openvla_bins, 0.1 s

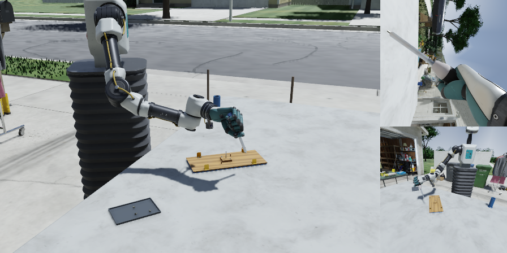R 163 31 1285, 18 70 -69, 94 -33 -8, 0, tips 35 64 103, 20 38 67, 5 35 68, -9 32 63, -23 33 58. Base. Camera 692, -1 -94 -35

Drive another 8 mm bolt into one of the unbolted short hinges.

137 126 139 117 120 134 0 128 128 128 128 128 128 128 128 128 128 128 128 128 128 128 128 128 128
